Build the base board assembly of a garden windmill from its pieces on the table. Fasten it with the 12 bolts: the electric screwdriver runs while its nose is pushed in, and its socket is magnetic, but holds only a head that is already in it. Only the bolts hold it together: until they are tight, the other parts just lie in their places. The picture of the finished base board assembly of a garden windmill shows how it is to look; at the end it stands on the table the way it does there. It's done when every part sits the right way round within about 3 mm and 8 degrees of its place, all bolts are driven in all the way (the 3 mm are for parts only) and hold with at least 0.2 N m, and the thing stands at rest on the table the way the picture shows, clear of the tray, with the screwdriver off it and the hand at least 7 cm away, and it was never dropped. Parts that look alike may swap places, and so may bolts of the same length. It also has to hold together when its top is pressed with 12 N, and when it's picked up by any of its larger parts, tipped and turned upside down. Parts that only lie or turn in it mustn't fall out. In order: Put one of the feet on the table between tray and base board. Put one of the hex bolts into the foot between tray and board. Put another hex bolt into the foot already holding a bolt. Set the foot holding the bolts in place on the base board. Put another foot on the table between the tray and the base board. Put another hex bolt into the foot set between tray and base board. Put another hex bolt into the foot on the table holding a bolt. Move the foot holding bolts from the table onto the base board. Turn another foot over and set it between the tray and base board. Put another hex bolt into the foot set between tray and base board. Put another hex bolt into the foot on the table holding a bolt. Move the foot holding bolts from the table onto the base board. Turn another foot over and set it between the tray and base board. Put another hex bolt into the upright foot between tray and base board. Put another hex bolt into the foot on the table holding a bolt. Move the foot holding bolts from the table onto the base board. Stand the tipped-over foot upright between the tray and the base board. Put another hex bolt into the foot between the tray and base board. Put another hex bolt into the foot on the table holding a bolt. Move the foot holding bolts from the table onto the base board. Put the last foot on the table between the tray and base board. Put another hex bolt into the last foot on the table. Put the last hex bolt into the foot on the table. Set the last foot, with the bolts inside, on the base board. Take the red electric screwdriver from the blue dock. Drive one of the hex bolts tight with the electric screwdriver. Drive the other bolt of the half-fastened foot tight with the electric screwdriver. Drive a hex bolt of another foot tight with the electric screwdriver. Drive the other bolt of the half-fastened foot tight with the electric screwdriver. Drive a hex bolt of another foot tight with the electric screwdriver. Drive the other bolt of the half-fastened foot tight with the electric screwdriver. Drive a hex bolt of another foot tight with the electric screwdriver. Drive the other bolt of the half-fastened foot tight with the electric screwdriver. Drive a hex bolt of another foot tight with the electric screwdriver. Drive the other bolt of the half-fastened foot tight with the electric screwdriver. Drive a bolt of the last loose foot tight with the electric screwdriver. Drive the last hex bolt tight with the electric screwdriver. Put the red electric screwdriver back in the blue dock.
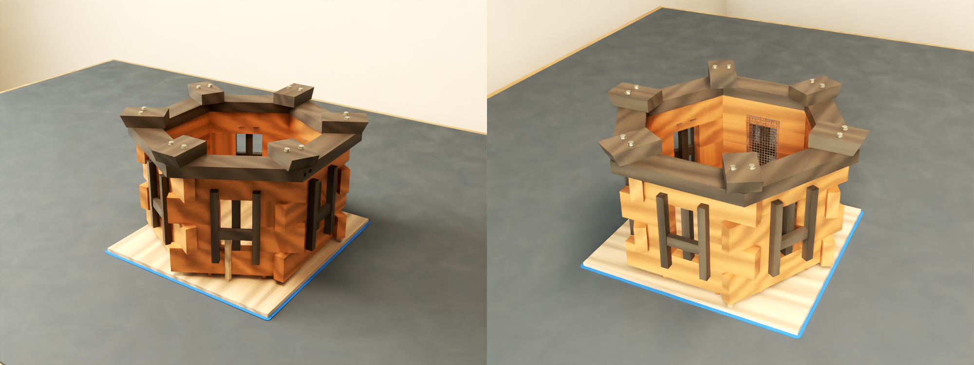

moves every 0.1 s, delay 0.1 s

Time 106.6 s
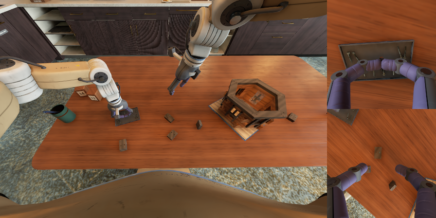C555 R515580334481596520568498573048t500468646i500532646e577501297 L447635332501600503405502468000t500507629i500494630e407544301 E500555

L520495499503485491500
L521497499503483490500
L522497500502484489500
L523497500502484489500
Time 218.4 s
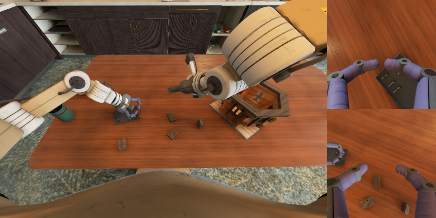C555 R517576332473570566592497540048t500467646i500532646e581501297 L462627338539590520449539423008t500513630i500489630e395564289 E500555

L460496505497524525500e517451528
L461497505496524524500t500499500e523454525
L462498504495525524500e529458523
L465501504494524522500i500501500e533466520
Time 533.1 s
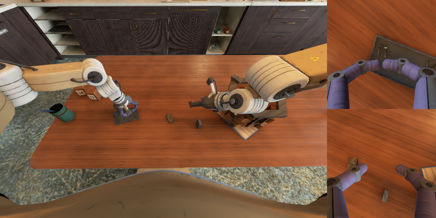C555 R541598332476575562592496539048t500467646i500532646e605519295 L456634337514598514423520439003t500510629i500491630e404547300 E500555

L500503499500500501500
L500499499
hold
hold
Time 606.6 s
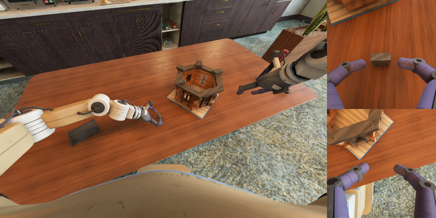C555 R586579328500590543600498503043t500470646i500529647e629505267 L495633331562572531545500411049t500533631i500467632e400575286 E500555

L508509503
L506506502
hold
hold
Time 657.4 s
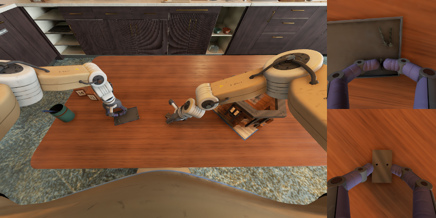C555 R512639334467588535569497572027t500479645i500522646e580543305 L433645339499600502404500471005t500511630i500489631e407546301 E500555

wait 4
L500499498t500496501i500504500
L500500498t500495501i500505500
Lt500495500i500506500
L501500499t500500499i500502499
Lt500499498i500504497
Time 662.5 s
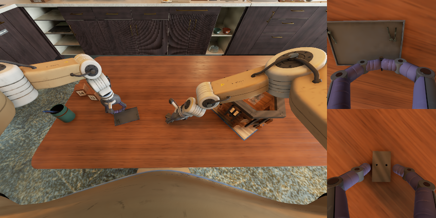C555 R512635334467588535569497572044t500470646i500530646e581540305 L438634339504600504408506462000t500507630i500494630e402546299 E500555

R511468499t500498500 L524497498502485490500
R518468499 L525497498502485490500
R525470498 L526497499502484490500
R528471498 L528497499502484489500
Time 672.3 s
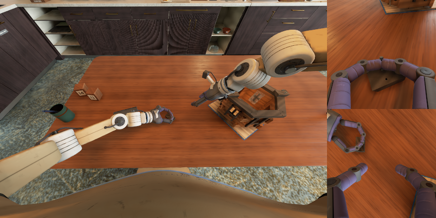C555 R541598334467588535569497572048t500468646i500532646e612514290 L514639338585537538541500409000t500507630i500494630e416593275 E500555

L497502498506500487500
L498503498506500488500t500497498i500506496
L498502498504500492500t500499500i500502499
Lt500501500i500499500
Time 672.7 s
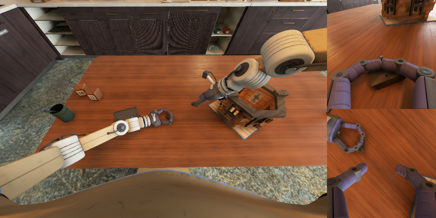C555 R541598334467588535569498572048t500468646i500532646e612514290 L514640338589521540541500409000t500507630i500494630e418596272 E500555

Lt500503500i500497500
Lt500506500i500494500
Lt500508500i500492500
hold
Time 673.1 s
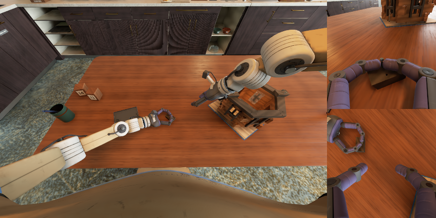C555 R541598334467588535569497572048t500468646i500532646e612514290 L514640338589520540541500409008t500513630i500489630e419596272 E500555

Li500496500
hold
hold
L499498499
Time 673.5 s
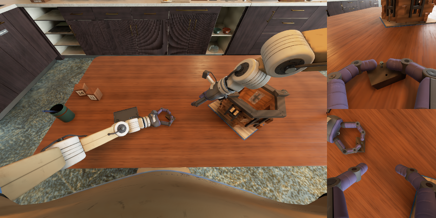C555 R541598334467588535569497572048t500468646i500532646e612514290 L514640338589520540541500409015t500516630i500485630e419596272 E500555

L496495497
L491490495
L486481495502500504500e476492501
L483474497504501509500t500499500
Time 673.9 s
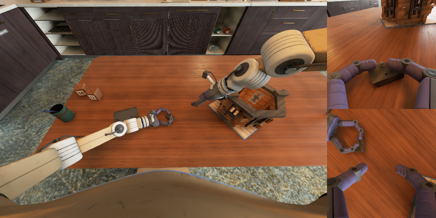C555 R541598334467588535569498572048t500468646i500532646e611514290 L511636337589522540541502409015t500516630i500485630e413595271 E500555

L478479499508504517500
L473489500511507525500i500501500
L470494501512509529500t500498499i500504498
L470495502512510529500t500497498i500506497
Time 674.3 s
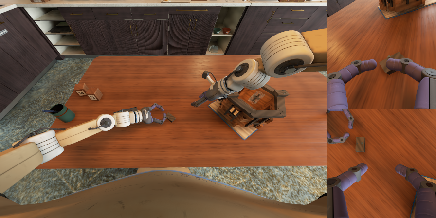C555 R541599334467588535569497572048t500468646i500532646e612514290 L500631337582543538529526408012t500515630i500486630e400586276 E500555

L470495503511512529500t500495498i500507497
L471496502510514529500t500497499i500503499
L472497502508516528500t500501502i500497503e498464527
L473497501507517528500i500497503
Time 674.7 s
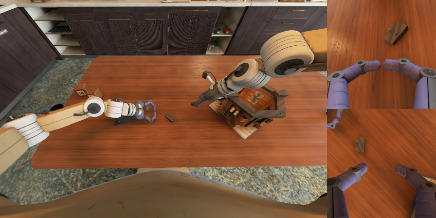C555 R541599334467588535569497572048t500468646i500532646e612514290 L488630338566568533497546411004t500511628i500491628e395573284 E500555

L471496502506519528500i500497502
L471496502504520527500t500500501i500499501
L471496502503520527500
L472496502501521527500t500499500i500501500
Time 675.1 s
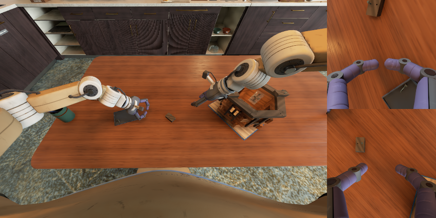C555 R541599334467588535569497572048t500468646i500532646e612514290 L475630339544587524456544422008t500513630i500488631e398559293 E500555

L473498502499523526500i500501500
L474500501498523525500
L478506500498520521500
L483512499497515516500
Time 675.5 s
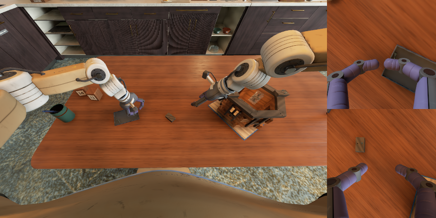C555 R541599334467588535569497572048t500468646i500532646e612514290 L463632339517598513421521442007t500512630i500489631e408550301 E500555

L489515499498509509500
L495514499
L498509498
L500502498
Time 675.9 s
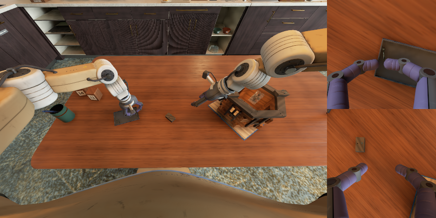C555 R541599334467588535569497572048t500468646i500532646e612514290 L461637339512599510417516446007t500512630i500489631e412551301 E500555

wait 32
Lt500501500i500499500
L500500498
L501502497
L501504496501499499500i500499500
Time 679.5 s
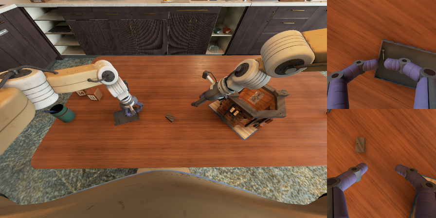C555 R541599334467588535569497572048t500468646i500532646e612514290 L461638339512599511417516446008t500513630i500488631e412552301 E500555

L501504496
L501504496e500501500
Re498498501 L501504497500500499500t500501500i500499500
L501504497
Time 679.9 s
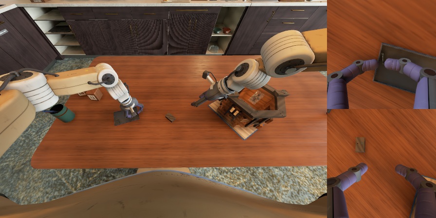C555 R541598334467588535569497572048t500468646i500532646e612514290 L462639338513598512418517445009t500513630i500487631e411552301 E500555

L500505497501500499500
L500506497
L500505498
L501504498
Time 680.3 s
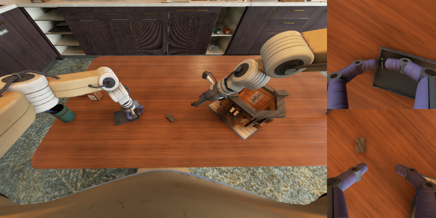C555 R541599334467588535569497572048t500468646i500532646e611514290 L462643338514598512418518446011t500514630i500487631e411554300 E500555

L501504498
L500504498
L499505498
L500499499
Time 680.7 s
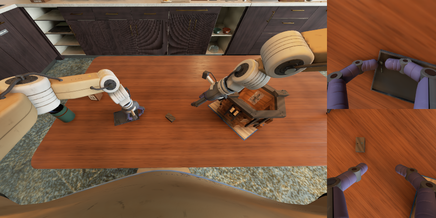C555 R541599334467588535569497572048t500468646i500532646e611514290 L462645338514598512418519446010t500513630i500487630e411555300 E500555

L500498498
hold
Lt500501500
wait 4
Lt500496501i500505500
L500498498500499499500
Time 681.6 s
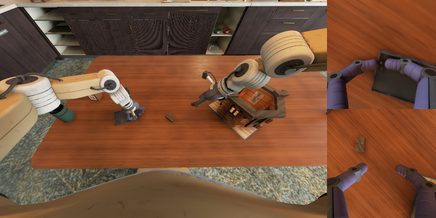C555 R541599334467588535569497572048t500468646i500532646e611514290 L462645337514598512418518446009t500513630i500487631e411555300 E500555

L500498499t500496500i500505500
Lt500496500i500505500
L499499499501500500500t500496500i500505500
Lt500500499i500502499
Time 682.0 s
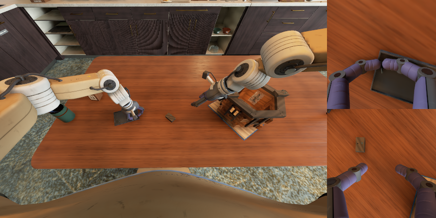C555 R541599334467588535569497572048t500468646i500532646e611514290 L463644337515598512419519445001t500509631i500492631e410555300 E500555

L500500499t500498497i500505496
Lt500497496i500507495
Li500506496
Li500506497
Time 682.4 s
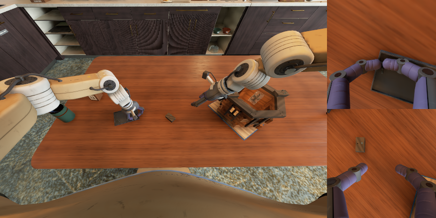C555 R541599334467588535569497572048t500468646i500532646e611514290 L463645337515598513419519445001t500510630i500492630e411556300 E500555

Lt500495498
L499499499
hold
Lt500496497
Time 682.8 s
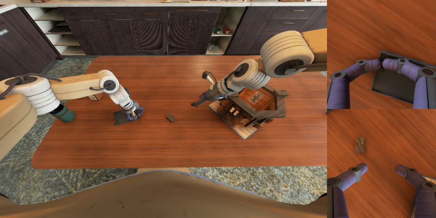C555 R541599334467588535569497572048t500468646i500532646e611514290 L463644337515598513419519445001t500510630i500492631e410556300 E500555

hold
hold
hold
Le502519494
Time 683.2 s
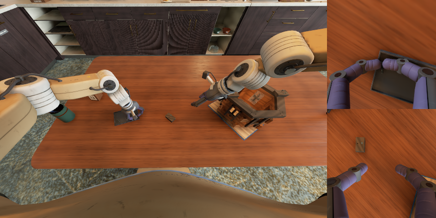C555 R541599334467588535569497572048t500468646i500532646e611514290 L462644337515598513419519445001t500510630i500492631e410556300 E500555

L499499498
L495499496
L492498496
L490498495
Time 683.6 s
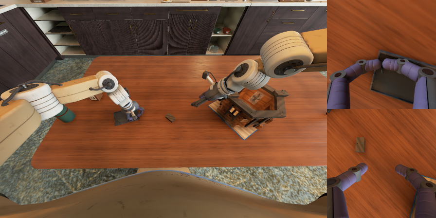C555 R541599334467588535569497572048t500468646i500532646e611514290 L461645337515598513419519445001t500510630i500492631e409560298 E500555

L489498495
L490499496
L493499496
L496499497
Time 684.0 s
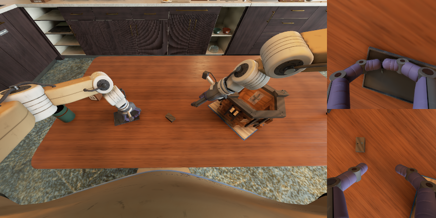C555 R541599334467588535569497572048t500468646i500532646e611514290 L457645335515598513419519445001t500510630i500492631e405561296 E500555

hold
hold
L500499499i500507496
hold
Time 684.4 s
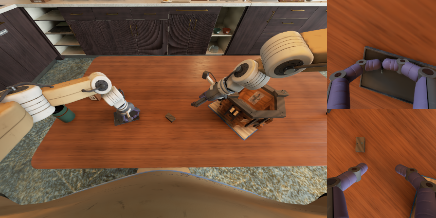C555 R541599334467588535569497572048t500468646i500532646e611514290 L457645335515598513419519445001t500510630i500492631e405561296 E500555

Lt500496498
hold
Lt500498499i500503498
Lt500501500i500499500
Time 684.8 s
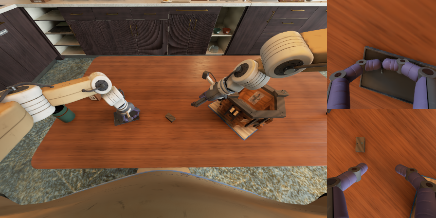C555 R541599334467588535569497572048t500468646i500532646e611514290 L457645335515598513419519445001t500510630i500492631e405561296 E500555

Lt500503500i500497500
Lt500505500i500495500
hold
hold
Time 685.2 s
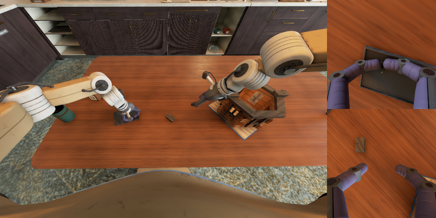C555 R541599334467588535569497572048t500468646i500532646e611514290 L457645335515598513419519445007t500513630i500489631e405560296 E500555

hold
Lt500502501
L499497498t500503501
L499495498t500502501i500501500
L499491500
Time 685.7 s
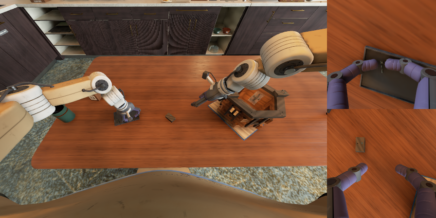C555 R541599334467588535569497572048t500468646i500532646e611514290 L457644335515598512418519445011t500515630i500487631e404560296 E500555

L498488503t500498500
L497485505t500498499i500502499
L496485504t500496498i500505497
L497488503t500496498i500506497
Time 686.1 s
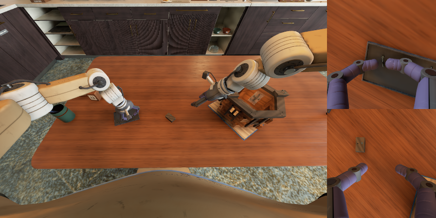C555 R541599334467588535569497572048t500468646i500532646e611514290 L456639337515598513419519445007t500513629i500490630e404557297 E500555

hold
Lt500497499i500503499
L500498499t500501502i500496503
Li500495503
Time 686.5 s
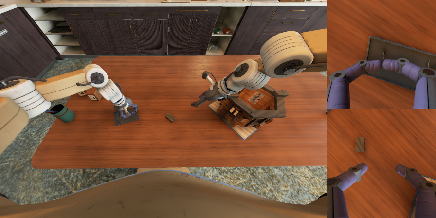C555 R541599334467588535569497572048t500468646i500532646e611514290 L455638337515598513419519445000t500510629i500493629e403557297 E500555

Li500496502
hold
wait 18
L500500499
L501501499499500502500e508496505
